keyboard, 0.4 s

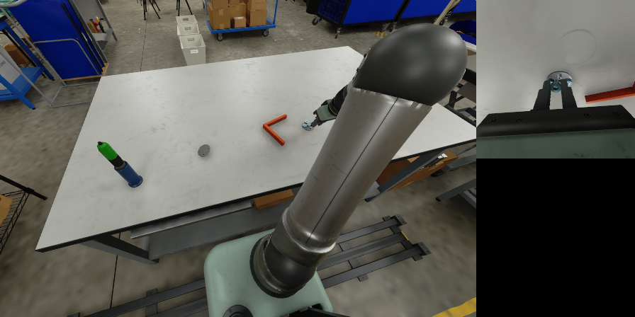R 333 503 565, -12 91 39, -95 1 -30, 17. Base. Camera 548, 0 80 60, 100 0 0

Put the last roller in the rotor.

> a8 f12 w1 i2 e3 j1 x17
